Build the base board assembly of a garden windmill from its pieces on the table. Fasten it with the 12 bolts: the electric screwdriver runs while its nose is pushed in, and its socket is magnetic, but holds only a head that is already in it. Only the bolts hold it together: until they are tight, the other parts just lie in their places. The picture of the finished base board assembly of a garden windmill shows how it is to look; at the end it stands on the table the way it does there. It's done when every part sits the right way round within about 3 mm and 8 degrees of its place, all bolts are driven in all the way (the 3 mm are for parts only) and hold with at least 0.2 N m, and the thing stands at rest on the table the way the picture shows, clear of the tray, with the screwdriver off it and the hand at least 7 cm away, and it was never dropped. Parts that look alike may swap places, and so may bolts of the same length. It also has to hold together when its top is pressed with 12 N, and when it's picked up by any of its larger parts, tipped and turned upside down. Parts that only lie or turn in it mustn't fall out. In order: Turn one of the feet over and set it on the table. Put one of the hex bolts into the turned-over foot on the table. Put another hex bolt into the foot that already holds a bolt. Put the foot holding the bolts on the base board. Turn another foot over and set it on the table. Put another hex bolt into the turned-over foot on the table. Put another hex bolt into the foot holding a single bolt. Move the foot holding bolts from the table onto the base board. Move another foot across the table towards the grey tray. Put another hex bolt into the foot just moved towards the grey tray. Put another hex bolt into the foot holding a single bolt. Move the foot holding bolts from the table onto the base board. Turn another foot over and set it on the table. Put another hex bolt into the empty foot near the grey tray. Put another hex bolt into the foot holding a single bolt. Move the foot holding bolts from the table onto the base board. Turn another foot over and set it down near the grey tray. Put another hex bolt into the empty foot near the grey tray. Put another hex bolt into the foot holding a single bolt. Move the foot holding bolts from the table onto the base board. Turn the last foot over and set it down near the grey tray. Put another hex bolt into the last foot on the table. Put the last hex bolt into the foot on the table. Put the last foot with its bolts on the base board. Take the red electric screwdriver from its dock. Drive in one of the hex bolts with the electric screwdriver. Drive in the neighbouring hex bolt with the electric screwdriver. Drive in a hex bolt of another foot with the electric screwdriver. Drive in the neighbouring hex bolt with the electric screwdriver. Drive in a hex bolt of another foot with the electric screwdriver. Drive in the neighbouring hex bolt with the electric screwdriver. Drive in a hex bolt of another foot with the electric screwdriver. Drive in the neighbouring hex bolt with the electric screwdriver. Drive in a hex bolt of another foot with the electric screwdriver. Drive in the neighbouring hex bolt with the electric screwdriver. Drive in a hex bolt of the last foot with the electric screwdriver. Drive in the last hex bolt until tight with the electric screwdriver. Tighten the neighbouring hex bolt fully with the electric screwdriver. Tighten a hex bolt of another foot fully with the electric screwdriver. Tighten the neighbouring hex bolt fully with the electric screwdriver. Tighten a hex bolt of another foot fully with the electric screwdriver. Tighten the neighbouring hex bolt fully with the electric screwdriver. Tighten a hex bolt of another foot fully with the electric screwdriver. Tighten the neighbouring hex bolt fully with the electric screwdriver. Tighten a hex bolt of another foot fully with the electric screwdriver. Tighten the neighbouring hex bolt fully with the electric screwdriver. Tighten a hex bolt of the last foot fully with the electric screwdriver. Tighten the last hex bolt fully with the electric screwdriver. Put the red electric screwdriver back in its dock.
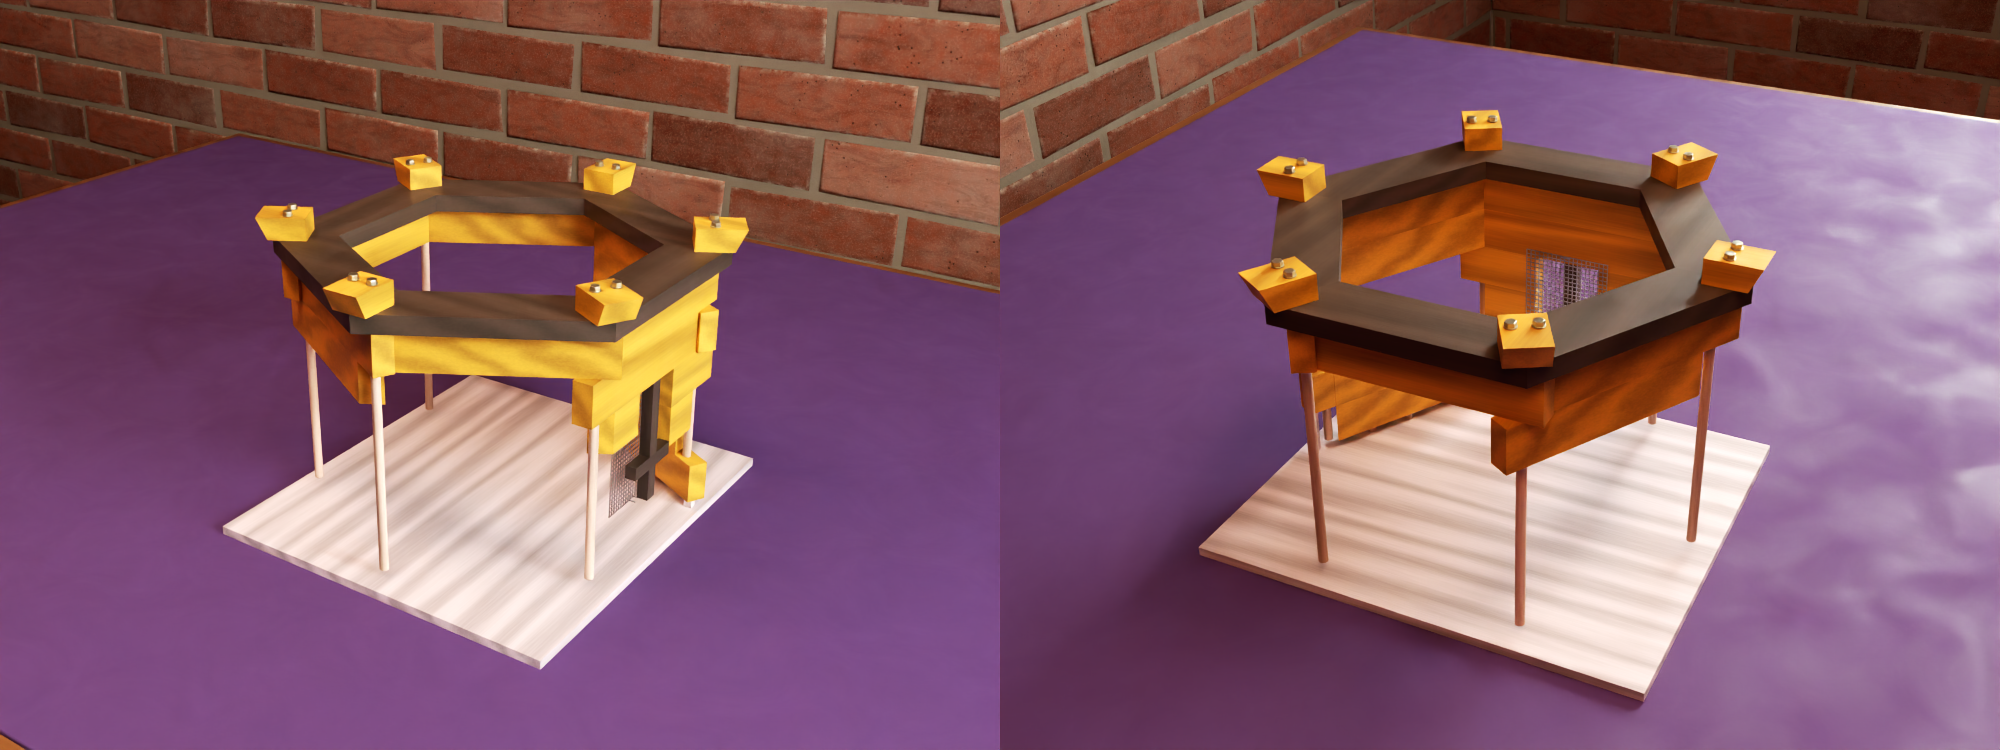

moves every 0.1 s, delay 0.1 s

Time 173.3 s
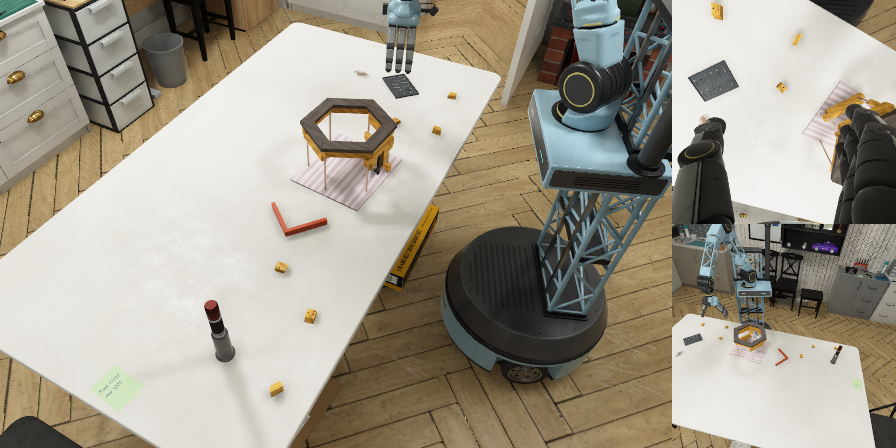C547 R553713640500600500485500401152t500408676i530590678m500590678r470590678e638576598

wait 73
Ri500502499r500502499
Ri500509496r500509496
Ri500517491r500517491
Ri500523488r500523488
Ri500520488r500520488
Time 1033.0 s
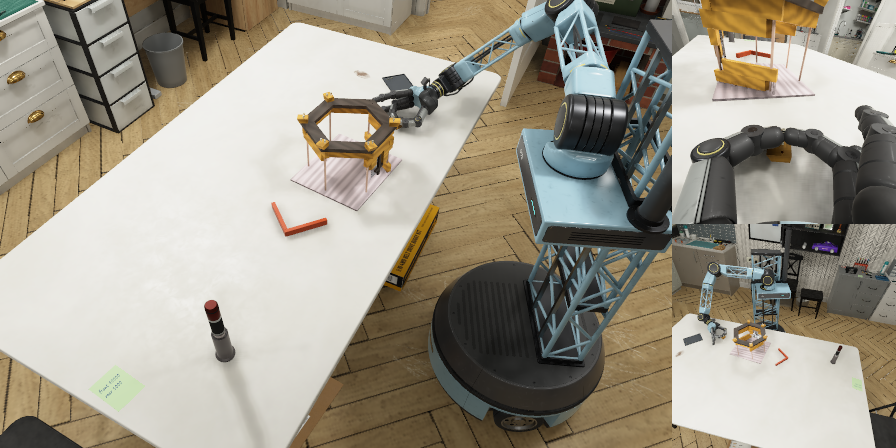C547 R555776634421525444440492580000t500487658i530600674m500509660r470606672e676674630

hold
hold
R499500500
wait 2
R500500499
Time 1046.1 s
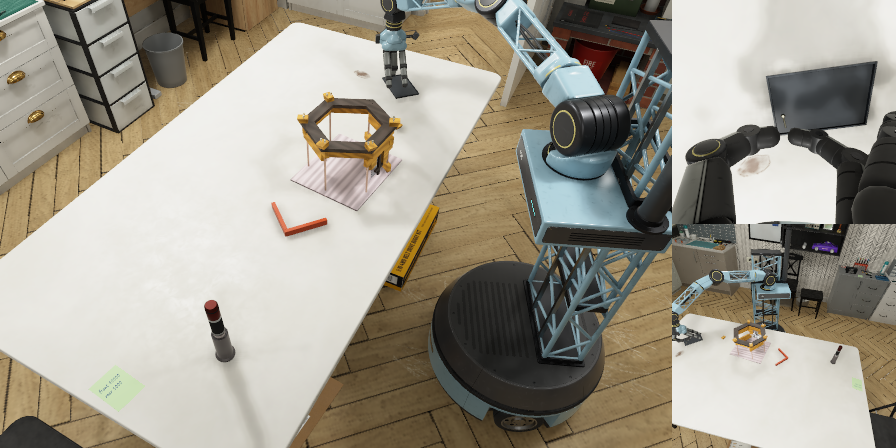C547 R557776713500600497512497401009t500483658i530625657m500515661r470624657e622669628

R503511500501498500500
R502509500
R501506500
R501504500
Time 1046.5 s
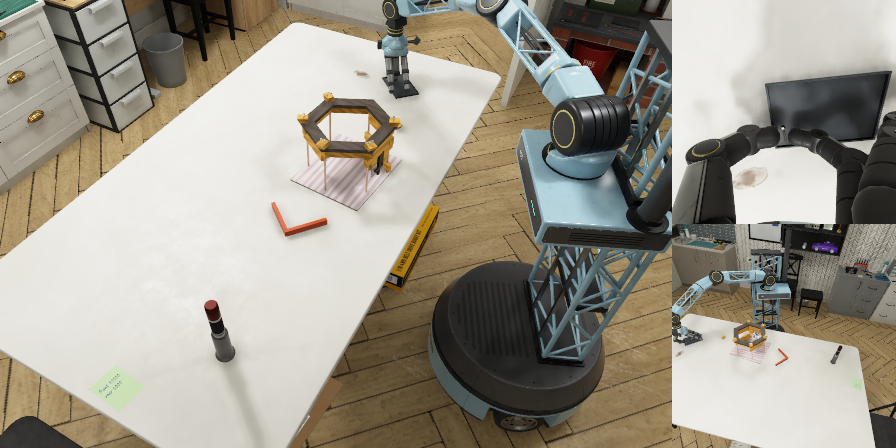C547 R558781713500600498514498401009t500483658i530625657m500515661r470624657e623670628

R500503500
R500502499
R500501498
R500501498500499500500
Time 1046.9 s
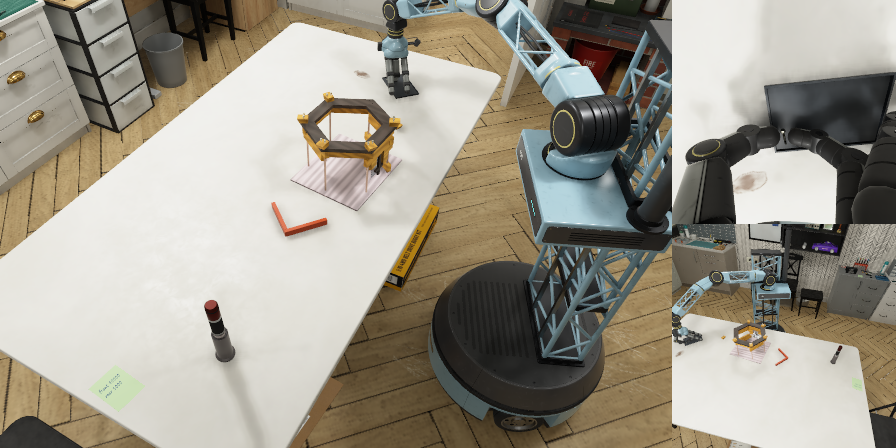C547 R559782713500600498514498401009t500483658i530625657m500515661r470624657e623671628

R501501497
R501502497
R501502496
R501502496
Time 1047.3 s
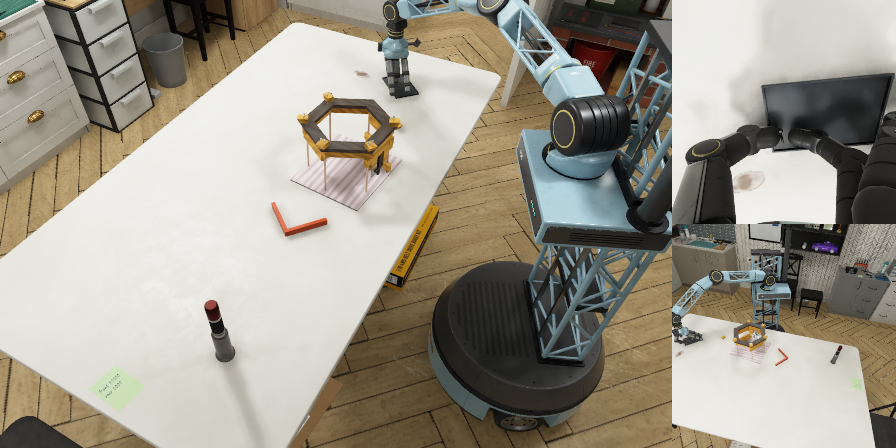C547 R559782712500600499515499401009t500483657i530625657m500515661r470624657e624670628

hold
hold
Rt500499501
hold
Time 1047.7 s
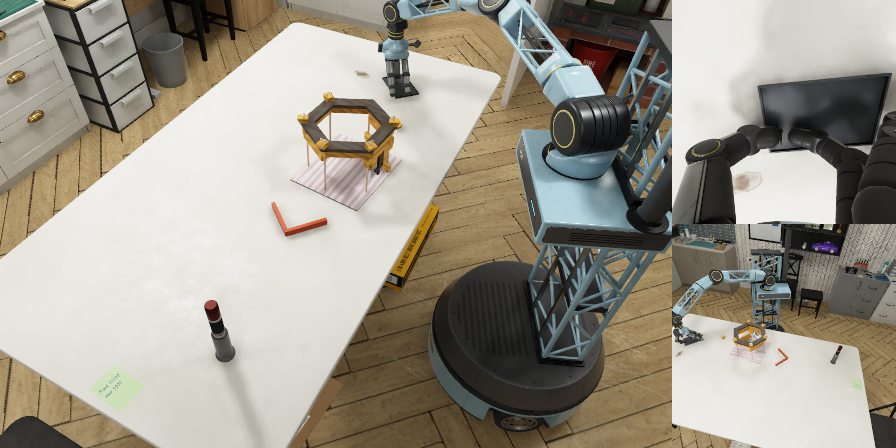C547 R559782712500600499515499401008t500483657i530625657m500515661r470624657e624669628

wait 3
Rt500499502
Rt500501501m500498499
Rt500504501m500494500
Rt500505500
Rm500495500
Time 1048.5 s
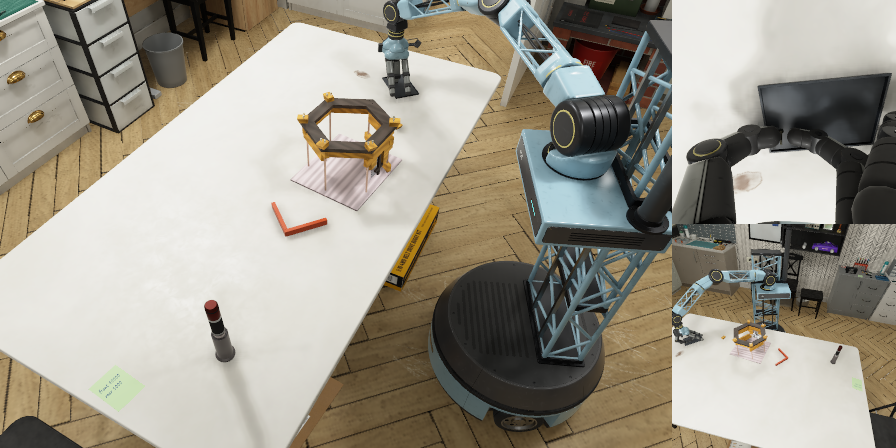C547 R559782712500600499515499401005t500484658i530625657m500513660r470624657e624669628

Rt500504500m500496499
Rt500500499m500497498
Ri500497503m500496498r500495504
Ri500495504r500493506
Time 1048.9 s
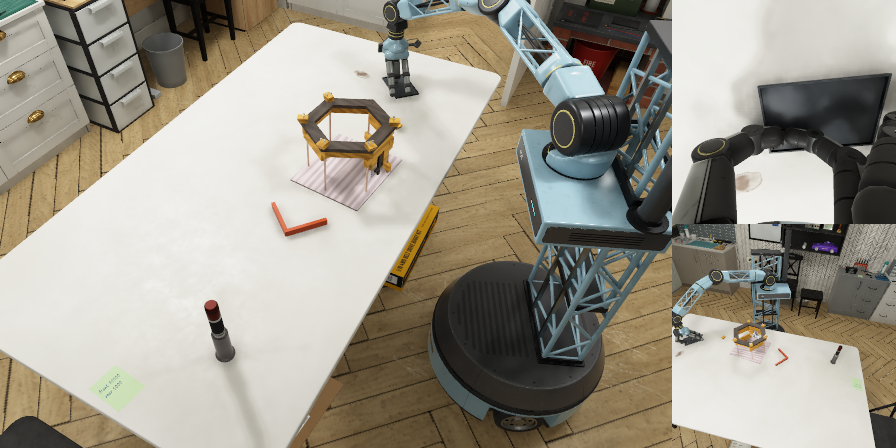C547 R559782712500600498515498401000t500487658i530625657m500510661r470624657e624669628

Ri500494505r500493506
Ri500495504m500497498r500492506
Ri500493505
hold
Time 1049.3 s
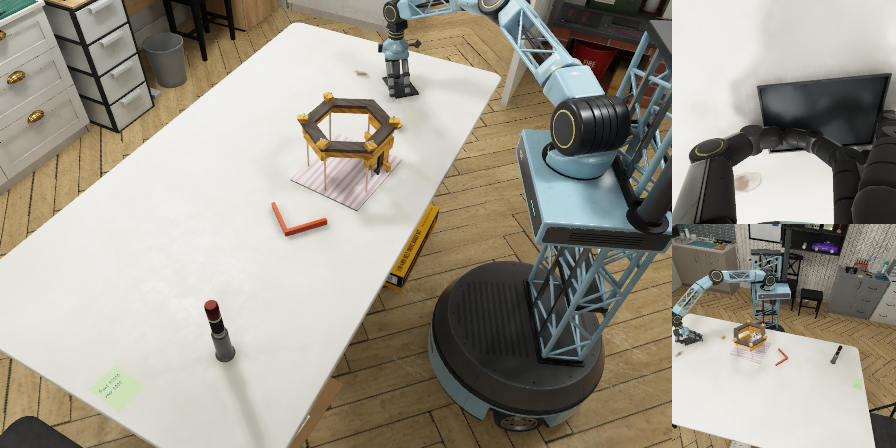C547 R559783711500600498515498401000t500486657i530620661m500509660r470617664e624669628

R500499500t500502499i500493505m500496498r500495503
R500496500t500503499i500492506r500493505
R499491500r500492505
R499488500i500492505r500492505
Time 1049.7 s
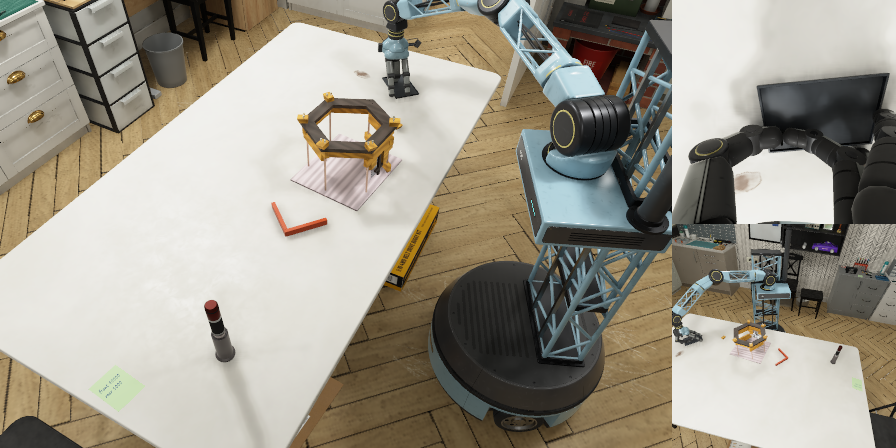C547 R559782711501600498515498401000t500486658i530615665m500509660r470610668e624669628

R500489500i500492505
R500494500t500503498i500493504r500496502
Ri500493504r500497501
hold
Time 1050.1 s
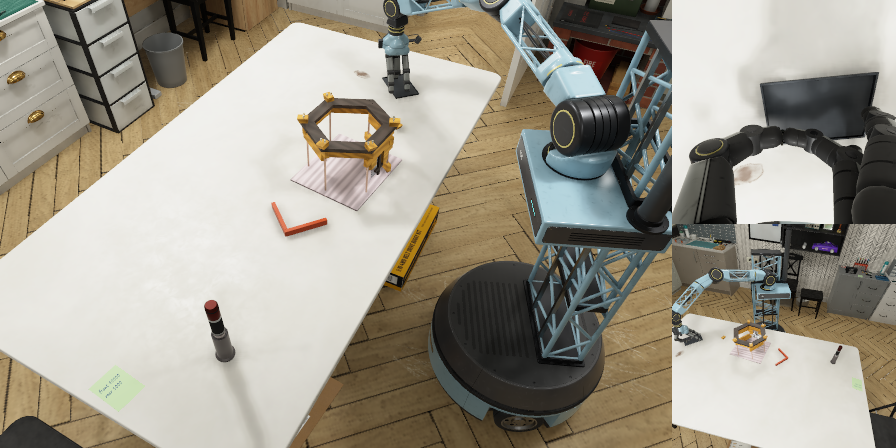C547 R559778712500600498515498401000t500486658i530605671m500509660r470602673e625666628

hold
Ri500498501
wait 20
Rt500504498
hold
hold
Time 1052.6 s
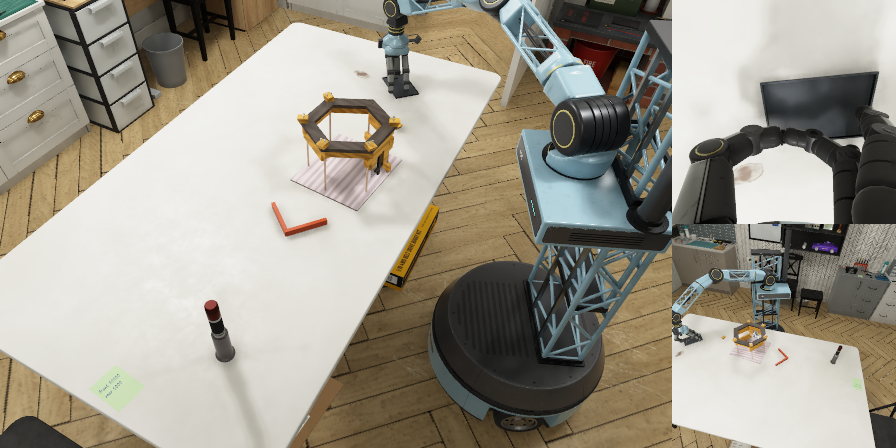C547 R559778711500600498515498401000t500486658i530600674m500509660r470600673e624666628

R500497498500501500500
R500493493500502499500
R500489485500507497500t500503498
R499488474500515493500e494474493
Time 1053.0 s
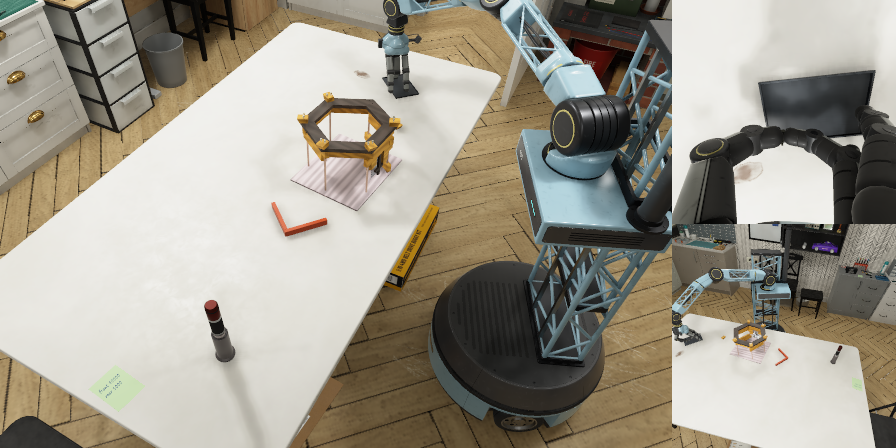C547 R559777710501600498514498401000t500487658i530600674m500509660r470600673e625664627

R498487467500521488500
R499487464498526485500
R498488465496529485500
R498489468495529485500
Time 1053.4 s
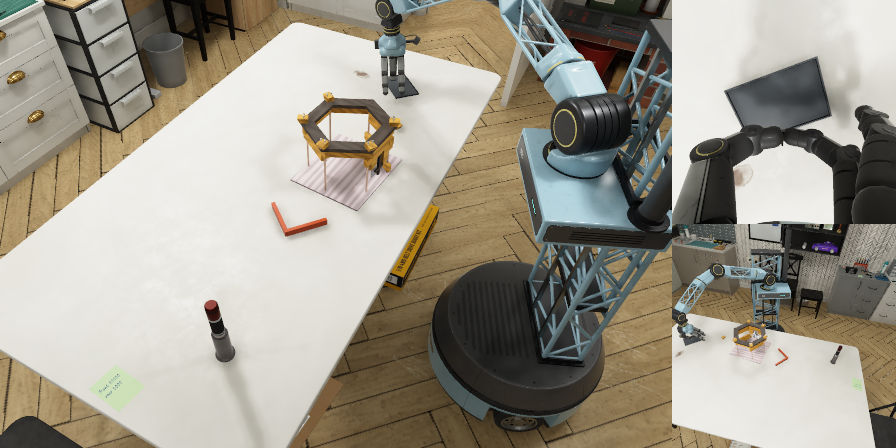C547 R559772698514599496485498401000t500487658i530600674m500509660r470600673e619654623

R498491470493529485500
R498493470491529486500
R500494472490529487500
R500493474489529488500e490528503
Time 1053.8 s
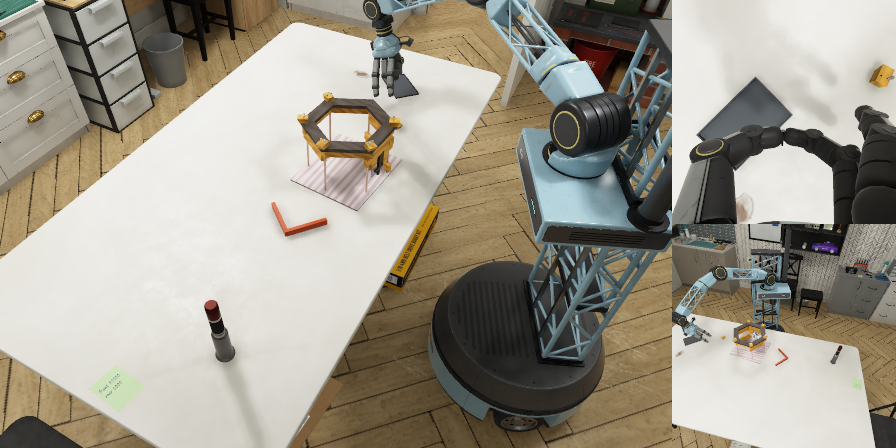C547 R558768683528593475441496420000t500487658i530600674m500509660r470600673e607657620

R501494477488529489500
R501495478487528491500
R501495478487527493500
R501495479486525494500
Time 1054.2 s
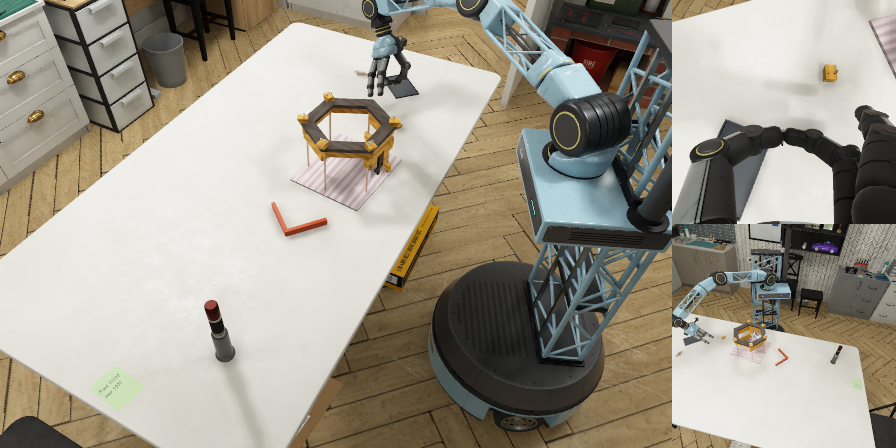C547 R558765674526584452416496446000t500487658i530600674m500509660r470600673e607665622

R502496480486524496500
R502497479487524498500
R502495479487524499500
R502495479486524500500
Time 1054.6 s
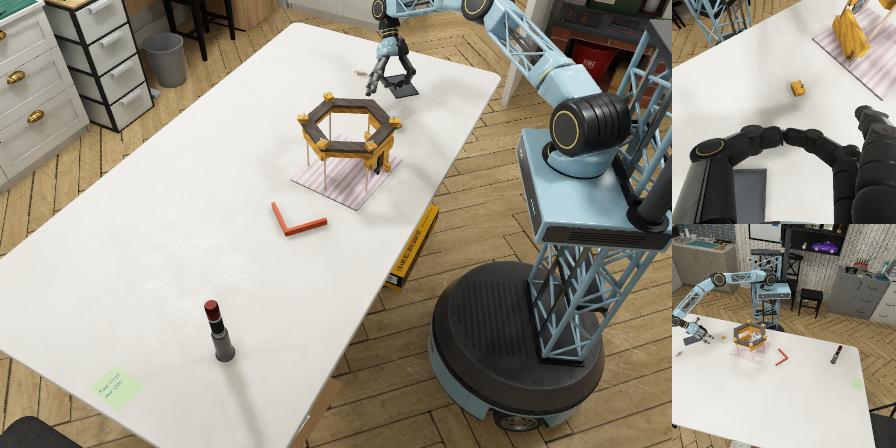C547 R558763664511572432402495480000t500487658i530600674m500509660r470600673e613668625

R501496479486525501500
R503496477486526502500
R503495477487525503500
R503497477487524505500
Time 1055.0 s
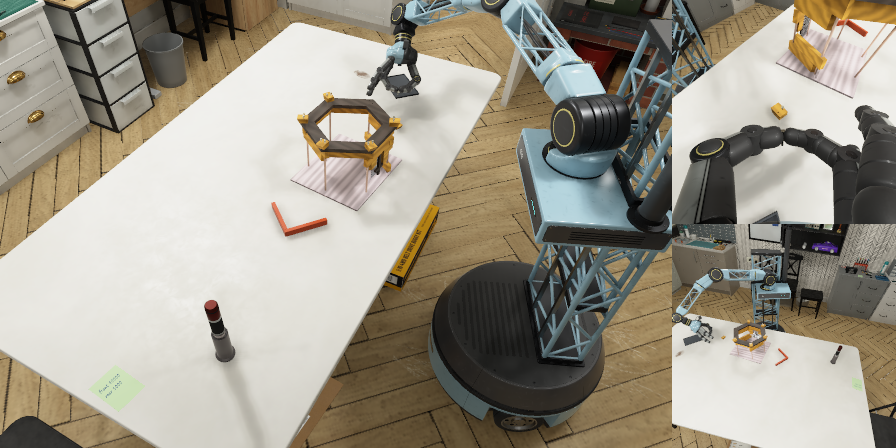C547 R558761655484558420401495516000t500487658i530600674m500509660r470600673e628664628

R502498477488523506500e554489504
R503501476489523506500
R503505475490523507500m500496499
R503511473491523507500
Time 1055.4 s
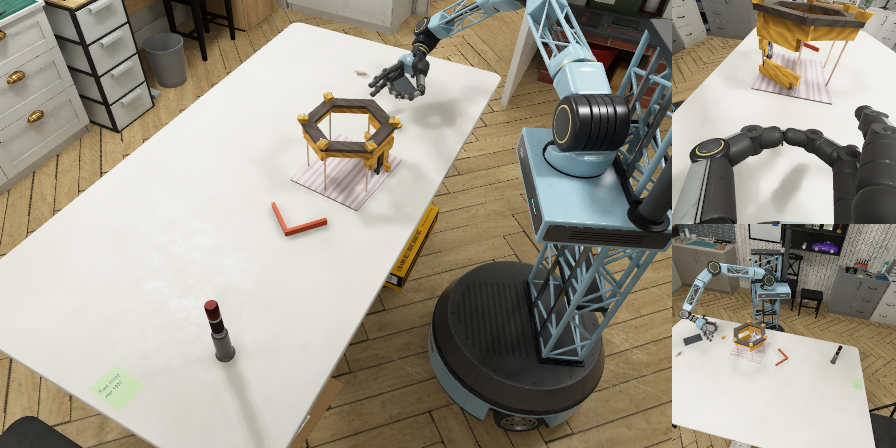C547 R558760643451541423414494551000t500487658i530600674m500509660r470600673e654658630

R504517475492522508500t500504498
R504525480492522509500m500496498
R503529488494518508500
R503525495497511505500
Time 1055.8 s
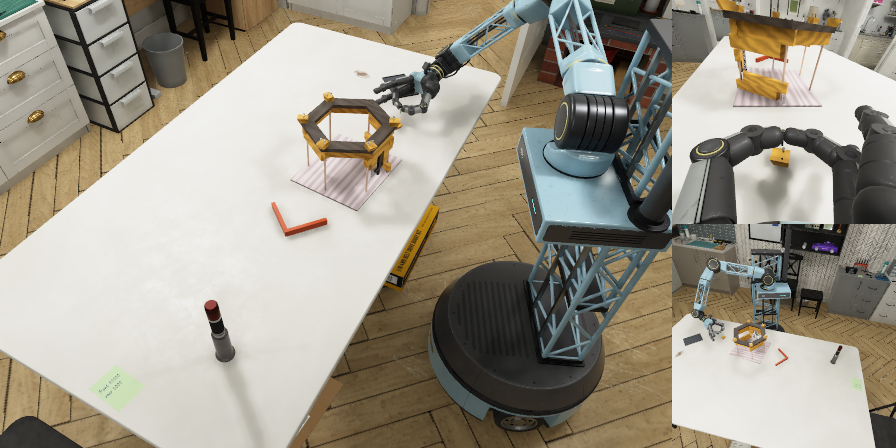C547 R558767635429528436432493573000t500487658i530600674m500509661r470600673e670663630

R500516499499505502500
R500508500
hold
hold
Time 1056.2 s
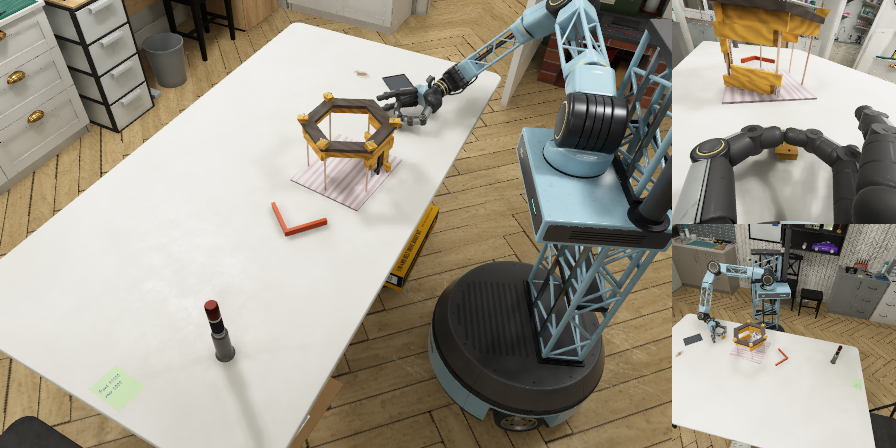C547 R559774634421523442440493579000t500487658i530600674m500509661r470600673e676671630

hold
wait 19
R500500500
R499500503
R498501505
